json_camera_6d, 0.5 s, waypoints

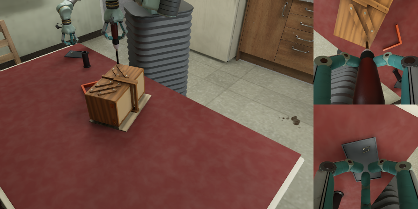R -603 -427 1806, 0 79 61, 79 -38 49, 11, tips 0 -14 133, 12 6 132, -12 7 133. L -201 -326 1262, 1 81 59, -85 32 -42, 25, tips 0 23 132, 18 -9 131, -17 -8 131. Base. Camera 835, -1 -79 -61
{"right": {"position": [-0.603, -0.427, 1.806], "rotation": [-0.618, -0.478, 0.624, 0.786, -0.381, 0.487], "gripper": 0.011, "thumb": [0.000, -0.014, 0.133], "index": [0.012, 0.006, 0.132], "middle": [-0.012, 0.007, 0.133]}, "left": {"position": [-0.201, -0.326, 1.262], "rotation": [0.525, 0.499, -0.689, -0.851, 0.320, -0.417], "gripper": 0.025, "thumb": [0.000, 0.023, 0.132], "index": [0.018, -0.009, 0.131], "middle": [-0.017, -0.008, 0.131]}, "base": [0.000, 0.000, 0.000]}

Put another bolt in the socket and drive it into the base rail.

{"right": {"position": [-0.603, -0.427, 1.806], "rotation": [-0.619, -0.479, 0.622, 0.786, -0.380, 0.488], "gripper": 0.011, "thumb": [0.000, -0.013, 0.132], "index": [0.012, 0.006, 0.132], "middle": [-0.012, 0.007, 0.133]}, "left": {"position": [-0.203, -0.327, 1.263], "rotation": [0.525, 0.498, -0.690, -0.851, 0.320, -0.417], "gripper": 0.010, "thumb": [0.000, 0.008, 0.121], "index": [-0.001, 0.004, 0.115], "middle": [-0.002, 0.001, 0.120]}, "base": [0.000, 0.000, 0.000]}
